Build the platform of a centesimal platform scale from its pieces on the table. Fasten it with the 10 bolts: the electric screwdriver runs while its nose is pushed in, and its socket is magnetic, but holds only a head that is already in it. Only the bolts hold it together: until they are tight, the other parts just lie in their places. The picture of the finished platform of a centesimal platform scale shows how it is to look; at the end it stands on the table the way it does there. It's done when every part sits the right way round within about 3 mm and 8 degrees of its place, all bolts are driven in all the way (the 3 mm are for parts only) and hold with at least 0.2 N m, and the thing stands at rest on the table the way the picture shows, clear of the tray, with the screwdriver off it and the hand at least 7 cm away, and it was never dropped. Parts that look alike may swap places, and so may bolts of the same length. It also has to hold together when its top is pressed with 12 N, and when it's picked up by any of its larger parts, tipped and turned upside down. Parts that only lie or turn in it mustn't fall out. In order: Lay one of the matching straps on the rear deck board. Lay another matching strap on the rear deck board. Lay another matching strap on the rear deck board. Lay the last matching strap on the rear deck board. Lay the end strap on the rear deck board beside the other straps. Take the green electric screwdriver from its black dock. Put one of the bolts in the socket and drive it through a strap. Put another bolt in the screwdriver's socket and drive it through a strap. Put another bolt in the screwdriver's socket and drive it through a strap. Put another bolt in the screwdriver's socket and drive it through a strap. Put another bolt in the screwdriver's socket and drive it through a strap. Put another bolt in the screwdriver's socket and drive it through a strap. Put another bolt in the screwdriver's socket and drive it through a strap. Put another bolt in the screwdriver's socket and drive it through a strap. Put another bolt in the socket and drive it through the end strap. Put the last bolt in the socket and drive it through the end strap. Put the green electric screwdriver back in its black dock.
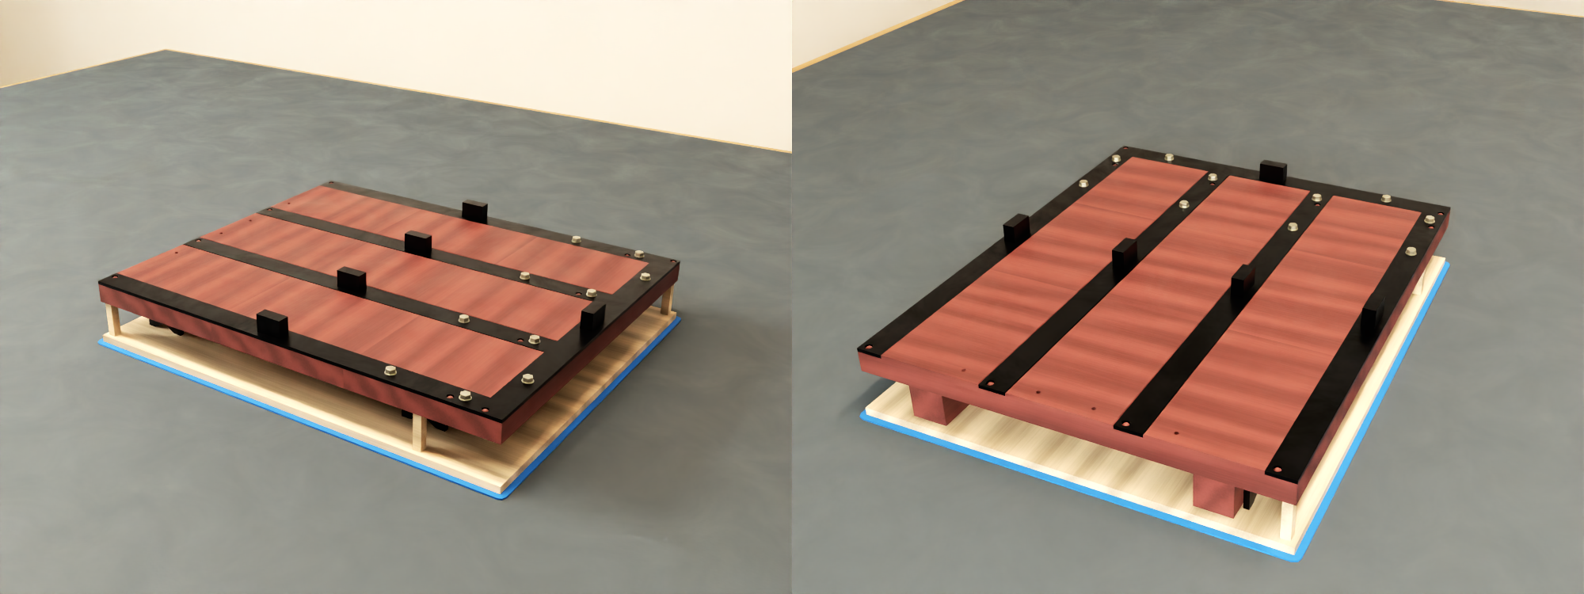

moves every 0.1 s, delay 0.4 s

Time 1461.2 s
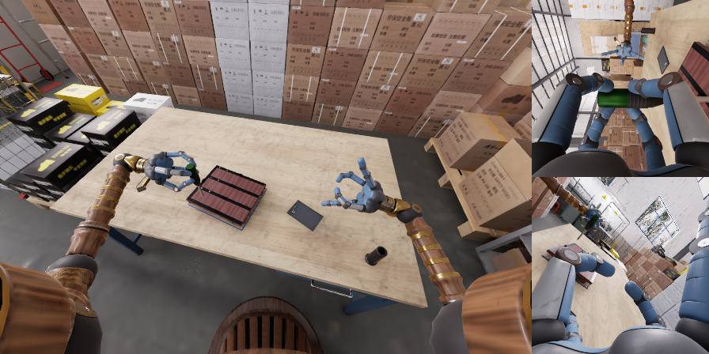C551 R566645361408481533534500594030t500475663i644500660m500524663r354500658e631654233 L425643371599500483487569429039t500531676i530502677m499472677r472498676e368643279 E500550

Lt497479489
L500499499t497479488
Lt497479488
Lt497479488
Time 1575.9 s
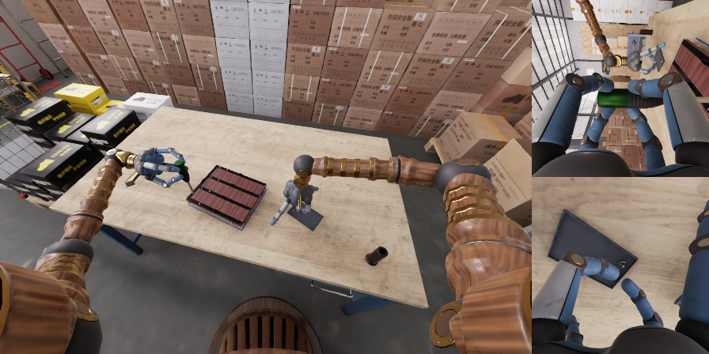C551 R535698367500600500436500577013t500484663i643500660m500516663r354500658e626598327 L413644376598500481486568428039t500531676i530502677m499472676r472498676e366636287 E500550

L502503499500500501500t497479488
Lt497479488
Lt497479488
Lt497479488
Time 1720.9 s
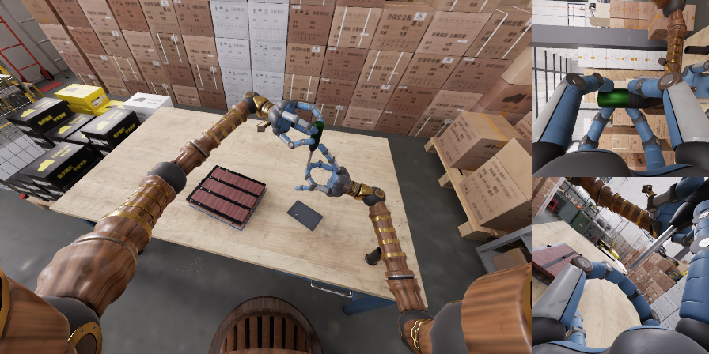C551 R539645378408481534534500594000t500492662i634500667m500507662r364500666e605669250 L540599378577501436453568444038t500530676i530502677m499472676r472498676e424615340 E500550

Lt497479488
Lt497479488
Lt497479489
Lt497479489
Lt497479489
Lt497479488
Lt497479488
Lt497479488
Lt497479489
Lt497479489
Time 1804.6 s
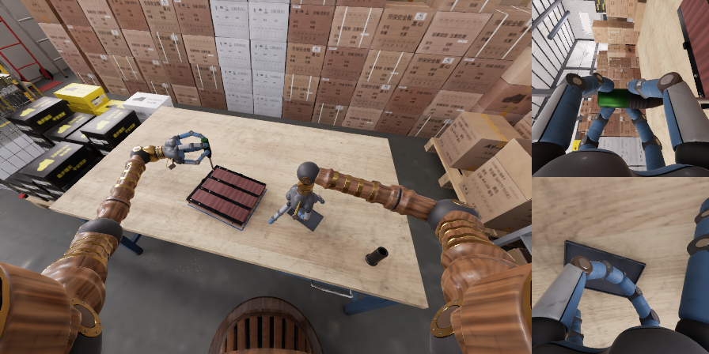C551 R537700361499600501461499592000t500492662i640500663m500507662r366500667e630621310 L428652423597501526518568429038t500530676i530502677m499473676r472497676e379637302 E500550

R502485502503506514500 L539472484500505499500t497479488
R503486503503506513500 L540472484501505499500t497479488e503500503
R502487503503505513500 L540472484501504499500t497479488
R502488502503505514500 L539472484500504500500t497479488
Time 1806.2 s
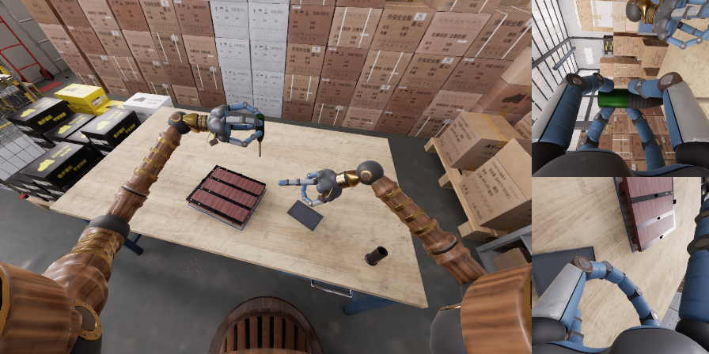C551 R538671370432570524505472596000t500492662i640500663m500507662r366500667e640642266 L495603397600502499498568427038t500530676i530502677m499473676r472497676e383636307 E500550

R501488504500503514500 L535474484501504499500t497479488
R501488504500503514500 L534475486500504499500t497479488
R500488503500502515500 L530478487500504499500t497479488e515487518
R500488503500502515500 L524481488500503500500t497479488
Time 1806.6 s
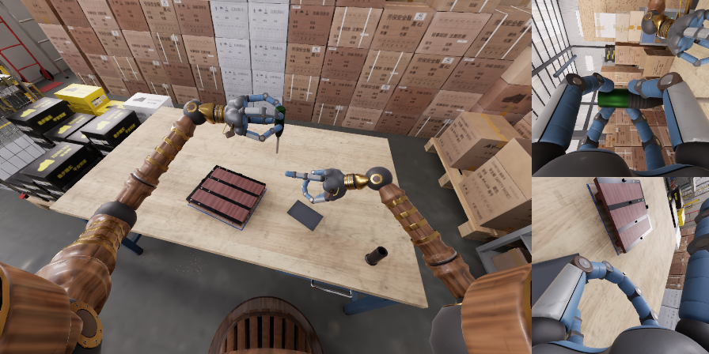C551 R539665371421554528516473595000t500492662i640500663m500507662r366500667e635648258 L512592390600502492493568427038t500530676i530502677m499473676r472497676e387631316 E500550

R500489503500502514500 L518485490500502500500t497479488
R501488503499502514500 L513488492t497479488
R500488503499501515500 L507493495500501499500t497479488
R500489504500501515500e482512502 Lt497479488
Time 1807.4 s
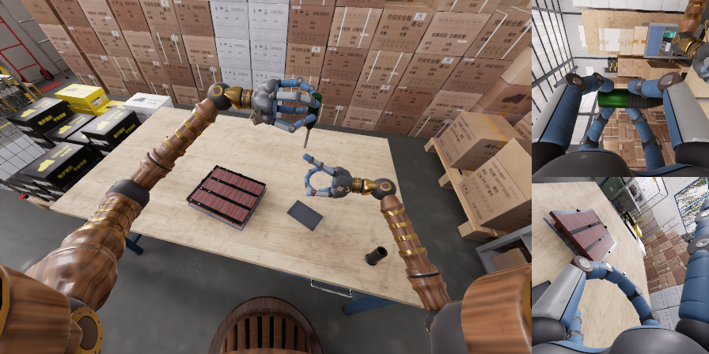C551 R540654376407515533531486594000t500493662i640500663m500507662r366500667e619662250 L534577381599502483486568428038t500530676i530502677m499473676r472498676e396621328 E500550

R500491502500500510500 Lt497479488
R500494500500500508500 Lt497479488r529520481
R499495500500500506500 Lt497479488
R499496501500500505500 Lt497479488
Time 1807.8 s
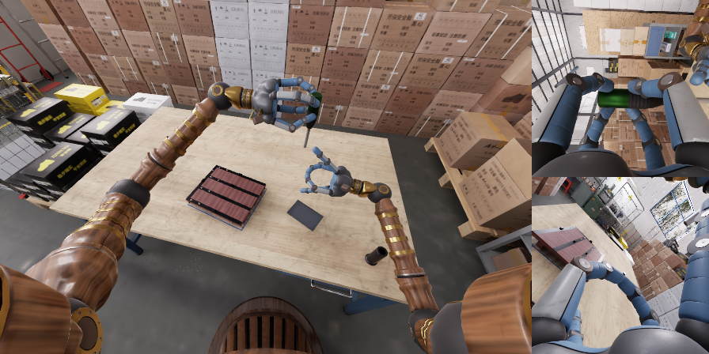C551 R540649378406495533534494594000t500493662i640500663m500507662r366500667e611666251 L534577381599501483487568428038t500530676i530502677m499473676r472497676e397621328 E500550

R499497500 Lt497479488
R499498499500500501500 Lt497479488
Lt497479488
Lt497479488
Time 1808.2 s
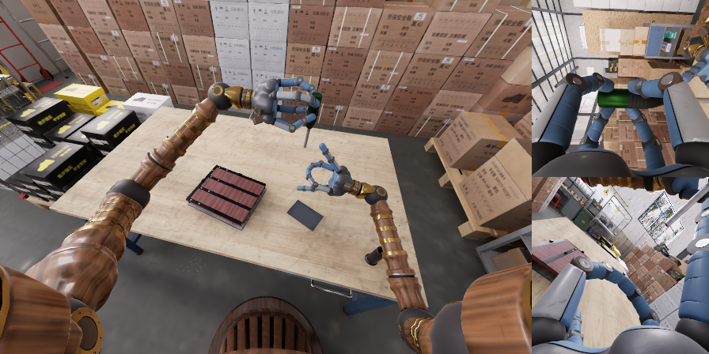C551 R540645379407483533534500594000t500493662i640500663m500507662r366500667e605669252 L534577381599501483487568428038t500530676i530502676m499473676r472498676e397621328 E500550

Lt497479488
Lt497479488
Lt497479488
Lt497479488
Lt497479488
Lt497479488
Lt497479488
Lt497479488
Lt497479488
Lt497479488
Lt497479488
Lt497479488
Lt497479488
Lt497479488m519531479
Lt497479488
Lt497479488
Lt497479488
Lt497479488
Lt497479488
Lt497479488
Lt497479488
Lt497479488
Lt497479488
Lt497479488
Lt497479488
Lt497479488
Lt497479488
Lt497479488
Lt497479488
Lt497479488
Lt497479488
Lt497479488
Lt497479488
Lt497479488
Lt497479488
Lt497479488
Lt497479488
Lt497479489
Lt497479489
Lt497479488
Lt497479488
Lt497479488
Lt497479488
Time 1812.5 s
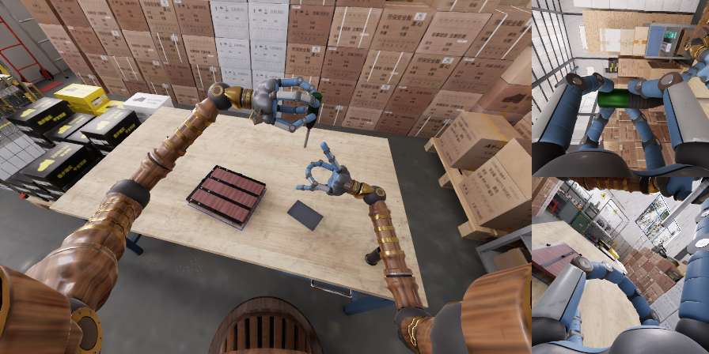C551 R540645379408481533534500594000t500493662i640500663m500507662r366500667e604669252 L534577381599501483487568428038t500530676i530502676m499473676r472498676e397621328 E500550

Lt497479488
Lt497479488
Lt497479488
Lt497479488
Lt497479488
Lt497479488
Lt497479488
Lt497479488
Lt497479488
Lt497479488
Lt497479488
Lt497479488
Lt497479488
Lt497479488
Lt497479488
Lt497479488
Lt497479488
Lt497479488
Lt497479488
Lt497479488
Lt497479488
L500500498t497479488
L501508498t497479489
L503518497t497479489e504511494
L506528497500500499500t497479488
L508534497t497479488e508520490
L509533496t497479488
L507526496t497479488
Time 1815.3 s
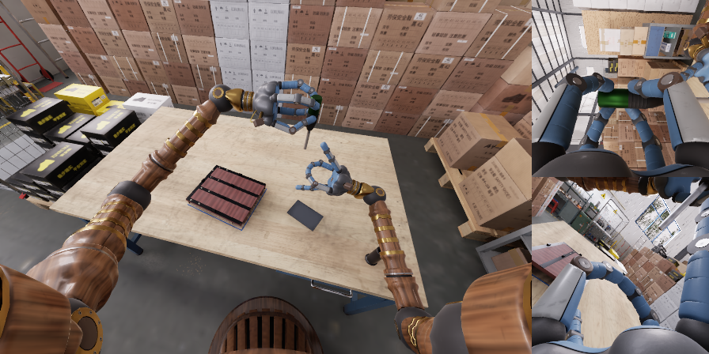C551 R540645379408481533534500594000t500493662i640500663m500507662r366500667e604669252 L535582381599501483487568428038t500530676i530502677m499473676r472498676e397624327 E500550

L505519496500500500500t497479489
L503513497t497479489
L501506498t497479488
Lt497479488
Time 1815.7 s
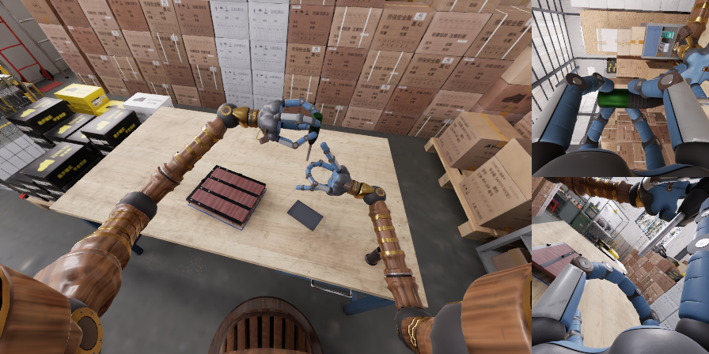C551 R540645379408481533534500594000t500493662i640500663m500507662r366500667e604669252 L539596380599500483487568428038t500530676i530502676m499473676r472498676e401632322 E500550

Lt497479488
Lt497479489
Lt497479489
Lt497479489
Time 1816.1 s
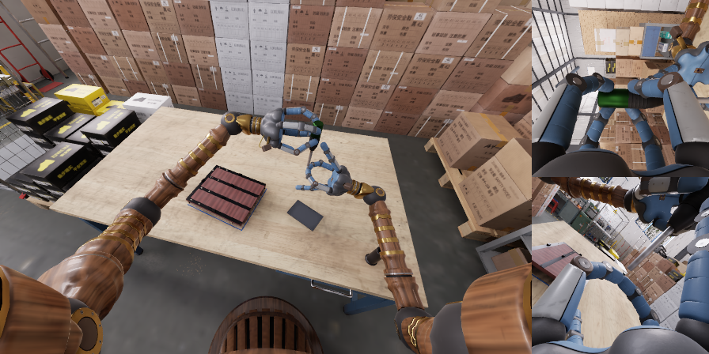C551 R540645379408481533534500594000t500493662i640500663m500507662r366500667e604669252 L540600380599500483487568428038t500530676i530502676m499473676r472498676e402635321 E500550

Lt497479488
Lt497479488
Lt497479488
Lt497479489
Lt497479489
Lt497479489
Lt497479488
Lt497479488
Lt497479488
Rm501497498 Lt497479489
Lt497479489
Lt497479489
Lt497479489
Lt497479488
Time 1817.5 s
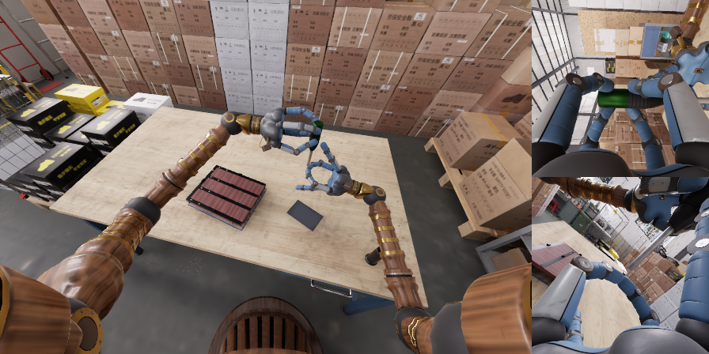C551 R540645379408481533534500594000t500493662i640500663m500507662r366500667e604669252 L540600380599500483487568428038t500530676i530502676m499473676r472498676e402635321 E500550

Rm500498498 Lt497479488
Lt497479488
Lt497479489
Lt497479489
Lt497479489
Lt497479489
Lt497479488
Lt497479488
Lt497479489
Lt497479489
Lt497479489
Lt497479489
Lt497479488
Lt497479488
Rm499497498 Lt497479489
Lt497479489
Lt497479489
Lt497479489
Lt497479488
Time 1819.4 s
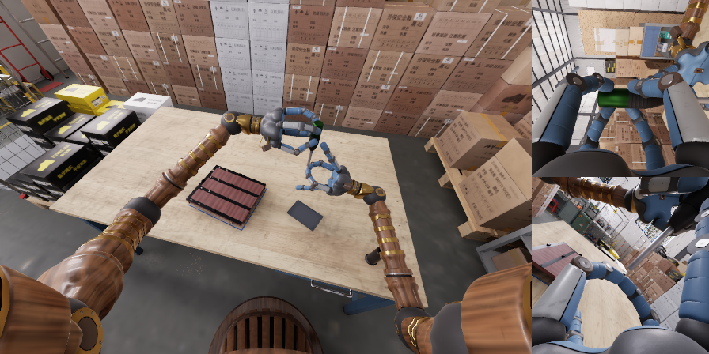C551 R540645379408481533534500594000t500493662i640500663m500507662r366500667e604669252 L540600380599500483487568428038t500530676i530502677m499473676r472498676e402635321 E500550

Lt497479488
Lt497479489
Lt497479489
Lt497479489
Lt497479489
Lt497479489
Lt497479488
Lt497479488
Lt497479489
Lt497479489
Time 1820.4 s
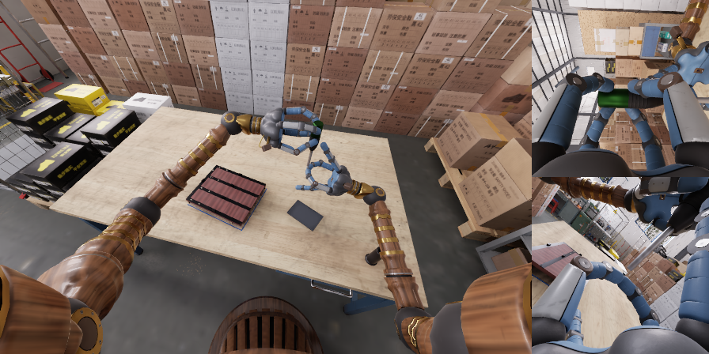C551 R540645379408481533534500594000t500493662i640500663m500507662r366500667e604669252 L540600380599500483487568428038t500530676i530502677m499473676r472498676e402635321 E500550

Lt497479489
Lt497479489
Lt497479489
Lt497479488
Rt500500501 Lt497479488
Lt497479489
Lt497479489
Rt500501499 Lt497479489
Rm501498498 Lt497479489
Lt497479489
Lt497479488
Rm500498499 Lt497479488
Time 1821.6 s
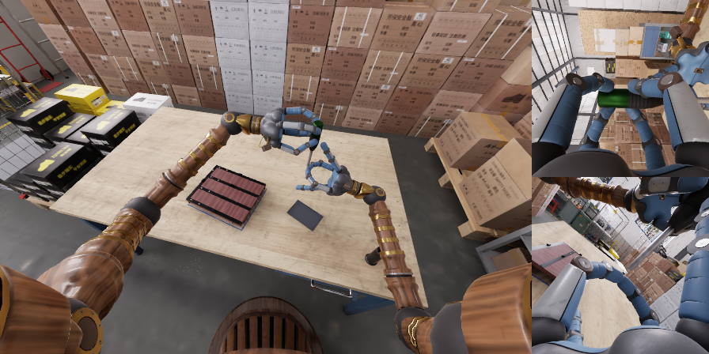C551 R540645379408481533534500594000t500492663i640500663m499507662r366500667e604669252 L540600380599500483487568428038t500530676i530502677m499473676r472498676e402635321 E500550

Lt497479489
Lt497479489
Rt500502498 Lt497479489
Lt497479489
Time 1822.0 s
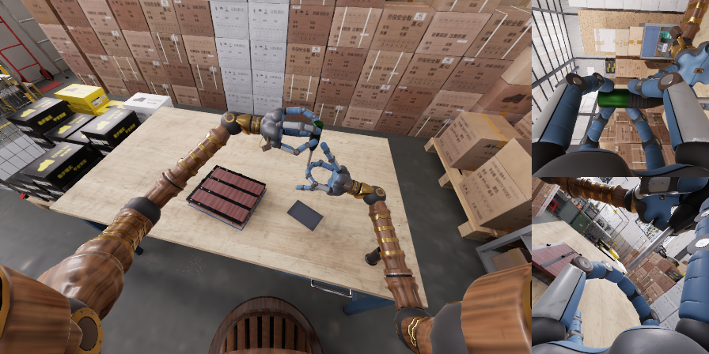C551 R540645379408481533534500594000t500492663i640500663m500507662r366500667e604669252 L540600380599500483487568428038t500530676i530502677m499473676r472498676e402635321 E500550

Lt497479488
Lt497479488
Lt497479489
Lt497479489
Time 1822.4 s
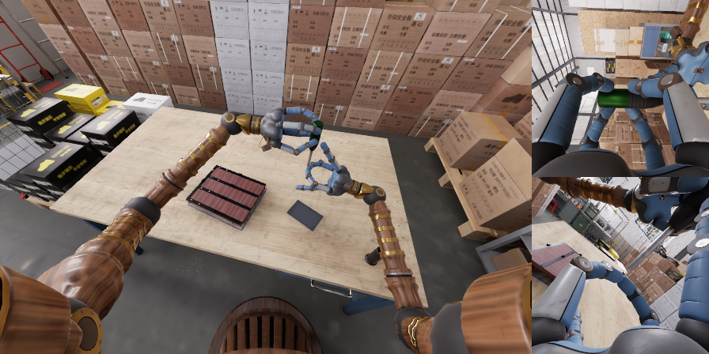C551 R540645379408481533534500594000t500492663i640500663m500507662r366500667e604669252 L540600380599500483487568428038t500530676i530502677m499473676r472498676e402635321 E500550

Lt497479489
Rm500498499 Lt497479489
Lt497479489
Lt497479488
R499497500 Lt497479488
R498495501 Lt497479489
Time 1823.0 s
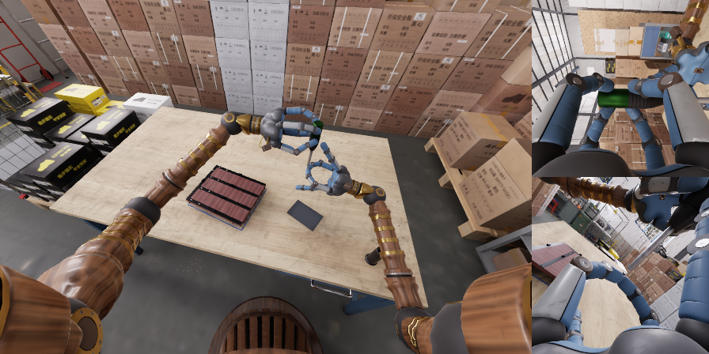C551 R540645379408481533534500594000t500492663i640500663m500507662r366500667e604669252 L540600380599500483487568428038t500530676i530502677m499473676r472498676e402635321 E500550

R499494500 Lt497479489
R499495499 Lt497479489
R499496498 Lt497479489
Lt497479488
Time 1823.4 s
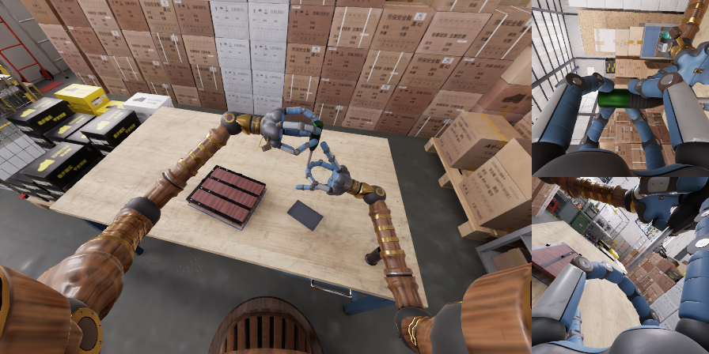C551 R540644380408481533534500594000t500492662i640500663m500507663r366500667e605669253 L540600380599500483487568428038t500530676i530502677m499473676r472498676e402635321 E500550

R499498499 Lt497479488
R499498499 Lt497479489
R498498499 Lt497480489
Lt497480489
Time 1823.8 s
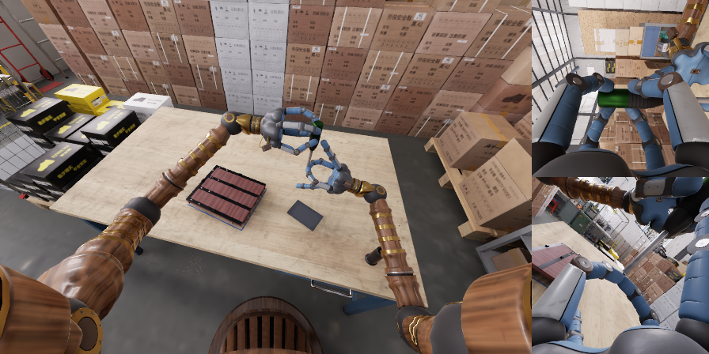C551 R540642380408481533534500594000t500492662i640500663m500507663r366500667e605669253 L540599380599500483487568428038t500530676i530502677m499473676r472498676e402635321 E500550

Lt497480489
R498499498 Lt497479489
R499499498e505497502 Lt497479489
R501498499 Lt497479489
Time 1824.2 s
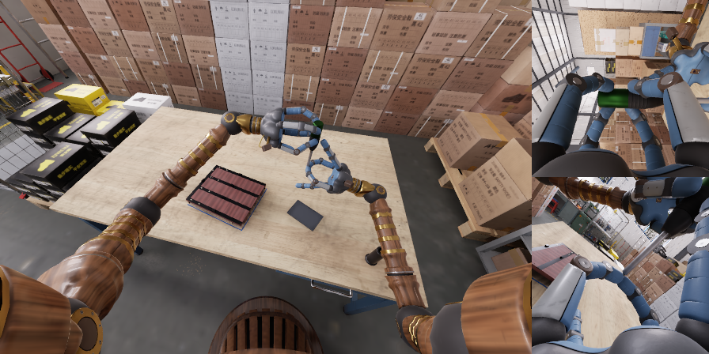C551 R540642380408481533534500594000t500492662i640500663m499507663r366500667e605669253 L540599380599500483487568428038t500530676i530502677m499473676r472498676e402635321 E500550

R500498500 Lt497480489
R498498500 Lt497480489
R499498498 Lt497480488
R501498497m501498498 Lt497480489
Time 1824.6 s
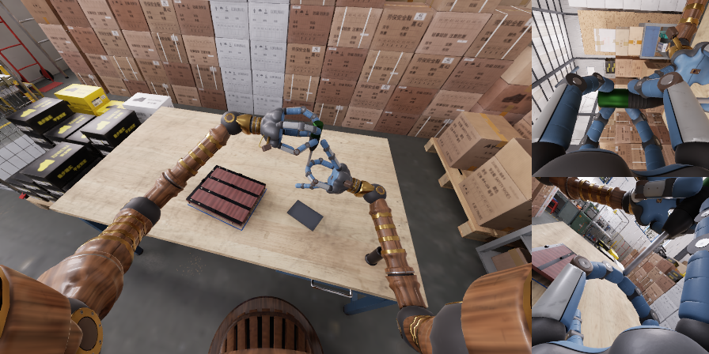C551 R540642380408481533534500594000t500492662i640500663m499507663r366500667e606668253 L540600380599500483487568428038t500530676i530502677m499473676r472498676e402635321 E500550

Lt497480489
R499498499 Lt497480489
Lt497480489
R500498499 Lt497480489
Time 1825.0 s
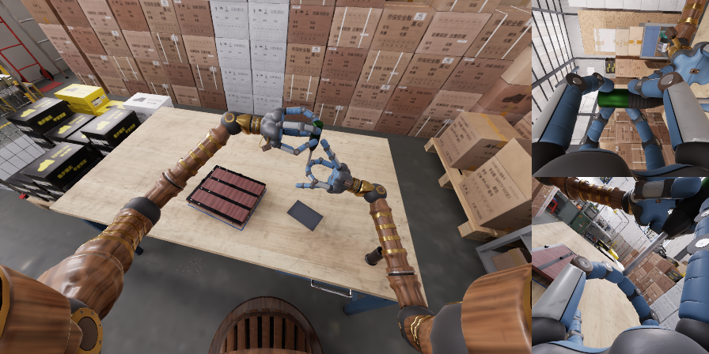C551 R540642380408481533534500594000t500492662i640500663m499507663r366500667e606668253 L540600380599500483487568428038t500530676i530502676m499473676r472498676e402635321 E500550

R500500499 Lt497480489
R500502498 Lt497480489
R499503498 Lt497480489
R499504499 Lt497480489
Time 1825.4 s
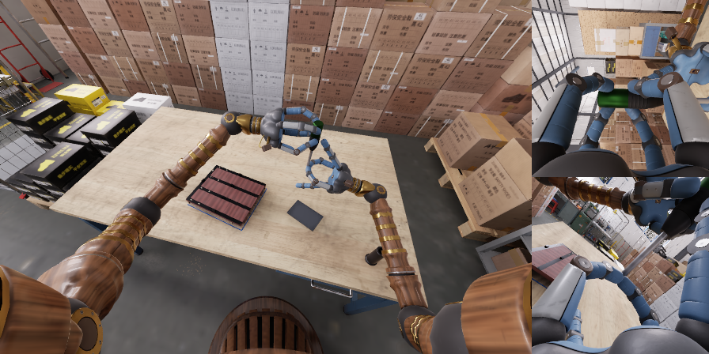C551 R540642380408481533534500594000t500492662i640500663m499507662r366500667e606668253 L540599380599500483487568428038t500530676i530502677m499473676r472497676e402635321 E500550

R499506499 Lt497480489
R499506498 Lt497480489
R499503498 Lt497480489
R499501499 Lt497480489
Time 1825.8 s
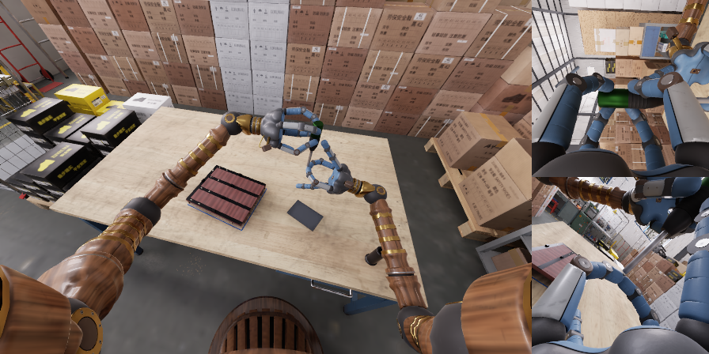C551 R540643380408481533534500594000t500492662i640500663m500507662r366500667e606669253 L540600380599500483487568428038t500530676i530502676m499473676r472498676e402635321 E500550

Lt497480489
Lt497480489
Lt497480489
Lt497480489
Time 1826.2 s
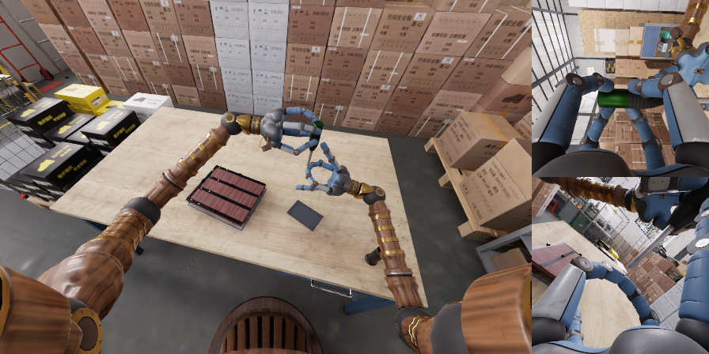C551 R540645380408481533534500594000t500492662i640500663m500507662r366500667e605669252 L540600380599500483487568428038t500530676i530502676m499473676r472498676e402635321 E500550

Lt497480489
Lt497480489
Lt497480489
Lt497480489
Lt497480489
Lt497480489
Lt497480489
Lt497480489
Lt497480489
Lt497480489
Lt497480489
Lt497480489
Lt497480489
Lt497480489
Lt497480489
Lt497480489
Lt497480489
Lt497480489
Lt497480489
Lt497480489
Lt497480489
Rt500501500 Lt497480489
Lt497480489
Lt497480489
Rm500497498 Lt497480489
Rt500501499 Lt497480489
Lt497480489
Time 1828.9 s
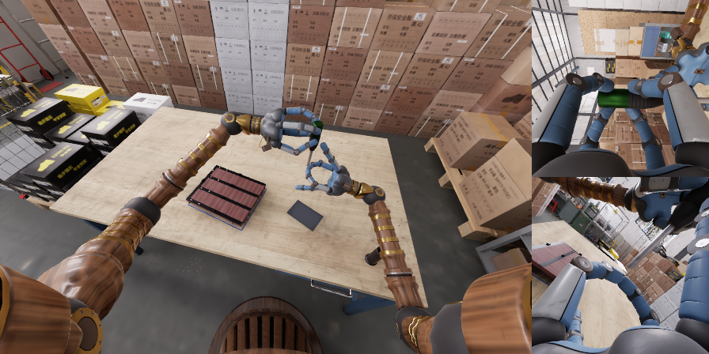C551 R540645380408481533534500594000t500492662i640500663m500507662r366500667e605669252 L540600380599500483487568428038t500530676i530502676m499473676r472498676e402635321 E500550

Lt497480489
Lt497480489
Lt497480489
Lt497480489
Lt497480489
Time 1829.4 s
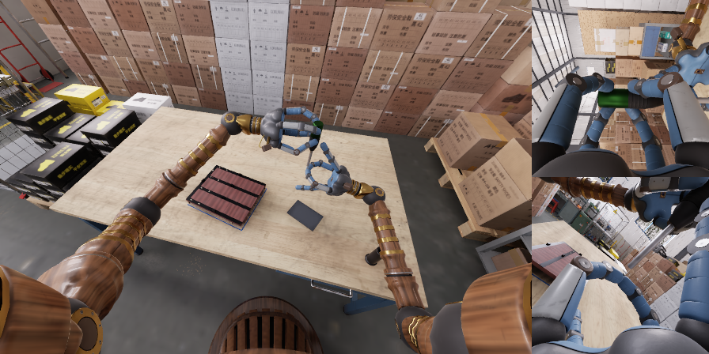C551 R540645380408481533534500594000t500492663i640500663m500507663r366500667e605669252 L540600380599500483487568428038t500530676i530502676m499473676r472498676e402635321 E500550

Lt497480489
Lt497480489
Lt497480489
Lt497480489
Lt497480489
Lt497480489
Lt497480489
Lt497480489
Lt497480489
Lt497480489
Lt497480489
Lt497480489
Lt497480489
Lt497480489
Lt497480489
Lt497480489
Lt497480489
Lt497480489
Lt497480489
Lt497480489
Lt497480489
Lt497480489
Lt497480489
Lt497480489
Lt497480489
Lt497480489
L499498498500498500500t497480489
L499498498500496500500t497480489e494501497
L499498498500494500500t497480489
L499498497500493500500t497480489
L500499497500493500500t497480489
L500498498501494500500t497480489
L499498498501496499500t497480489
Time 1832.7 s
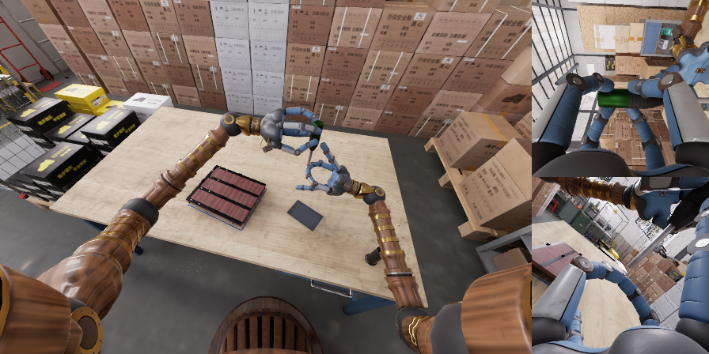C551 R540645380408481533534500594000t500492663i640500663m500507663r366500667e605669252 L540599380599501488491568427038t500530676i530502676m499473676r472498676e399635319 E500550

L499498498500498499500t497480489
Lt497480489
Rm499497498 Lt497480489
Lt497480489
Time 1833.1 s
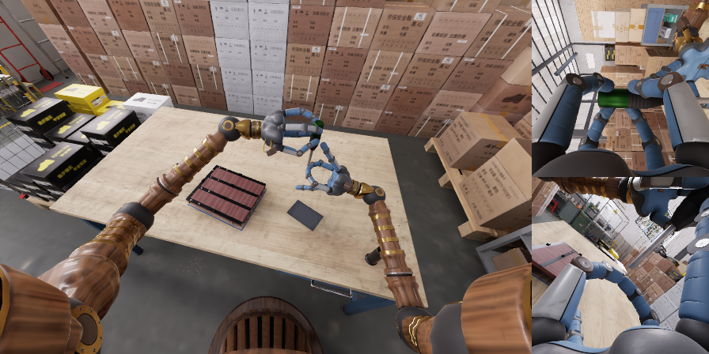C551 R540645380408481533534500594000t500492663i640500663m500507663r366500667e605669253 L540599379600501497497569427038t500530676i530502676m499473676r472498676e397636317 E500550

Lt497480489
Rm500497498 Lt497480489
Lt497480489
Lt497480489
Lt497480489
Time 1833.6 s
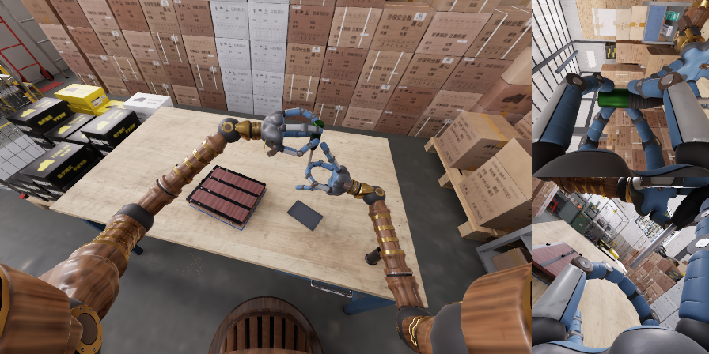C551 R540645380408481533534500594000t500492663i640500663m499507663r366500667e605669252 L540599379600500498498568427038t500530676i530502676m499473676r472498676e397637316 E500550

Lt497480490
Lt497480490
Lt497480489
Lt497480489
Lt497480489
Lt497480489
Lt497480489
Lt497480489
Lt497480489
Lt497480489
Lt497480489
Lt497480489
Lt497480489
Lt497480489
Lt497480489
Lt497480489
Lt497480489
Lt497480489
Lt497480489
Lt497480489
Lt497480489
Lt497480489
Rm501497498 Lt497480489
Lt497480489
Lt497480489
Lt497480489
Lt497480489
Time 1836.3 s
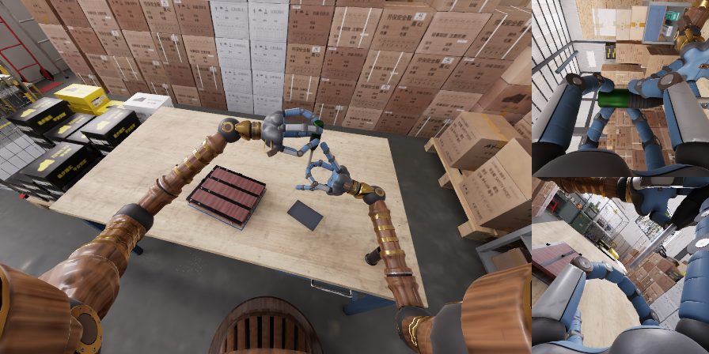C551 R540645380408481533534500594000t500492663i640500663m499507663r366500667e605669252 L540599379600500498498568427038t500531676i530502677m499473676r472498676e397637316 E500550

Lt497480489
Lt497480489
Lt497480489
Lt497480489
Lt497480489
Lt497480489
Lt497480489
Lt497480489
Lt497480489
Lt497480489
Lt497480489
Lt497480489
Lt497480489
Lt497480489
Lt497480489
Lt497480489
Lt497480489
Lt497480489
Lt497480489
Lt497480489
Lt497480489
Lt497480488
Lt497480488
Lt497480489
Rm500497497 Lt497480489
Lt497480489
Lt497480489
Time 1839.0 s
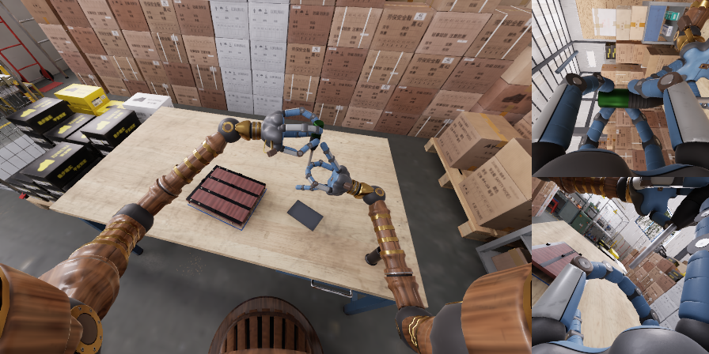C551 R540645380408481533534500594000t500492663i640500663m500507663r366500667e605669252 L540599379600500498498568427038t500531676i530502677m499473676r472498676e397637316 E500550

Rt500501500 Lt497480489
Lt497480489
Lt497480489
Lt497480489
Lt497480489
Lt497480489
R499495498 Lt497480489
R500491498 Lt497480489
R500491498 Lt497480489
R500493498 Lt497480489
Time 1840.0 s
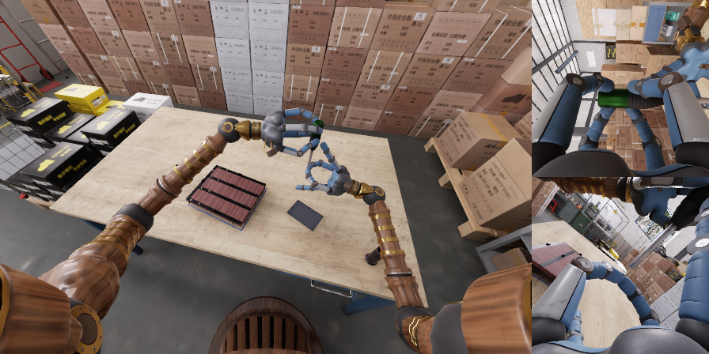C551 R540645380408481533534500594000t500493663i640500663m500507663r366500667e605669252 L540599379600500498498568427038t500530676i530502676m499473676r472498676e397637316 E500550

R500495498 Lt497480489
Lt497480489
R499498499 Lt497480489
R499498499 Lt497480489
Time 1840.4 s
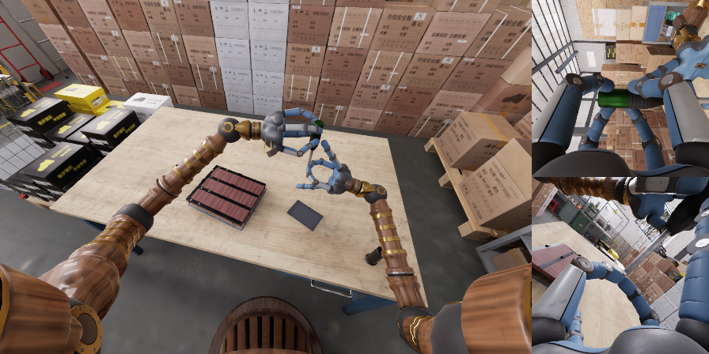C551 R540642380408481533534500594000t500493663i640500663m500507663r366500667e605669253 L540599379600500498498568427038t500530676i530502676m499473676r472498676e397637316 E500550

R499498499 Lt497480489
R499498500 Lt497480489
R499498499 Lt497480489
R498498497 Lt497480489
R499498497 Lt497480489
R501498499 Lt497480489
